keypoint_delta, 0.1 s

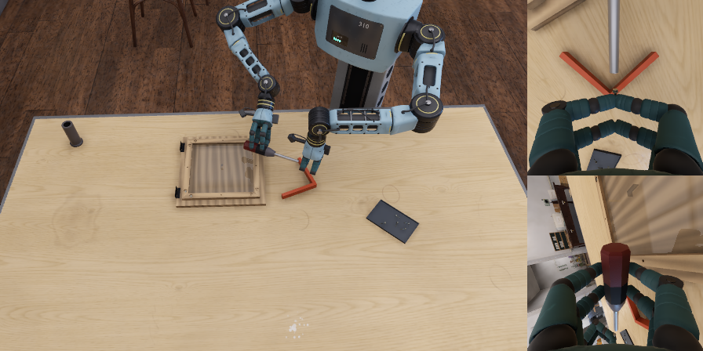R -10 1134 940, -17 50 -85, 19 86 47, 25, tips 19 -20 131, 19 21 130, -19 22 130, -19 -20 131. L 171 1142 863, -1 100 0, 38 1 92, 0, tips 19 5 108, 19 -5 108, -19 -6 108, -19 5 108. Base. Camera 1995, 1 81 59, 100 -1 0

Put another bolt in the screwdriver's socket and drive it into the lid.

R504495499502513508497487494t500524490i499461476m499462478r499537480 L500500500t500495496i500507494m500508494r500492494 B500500500
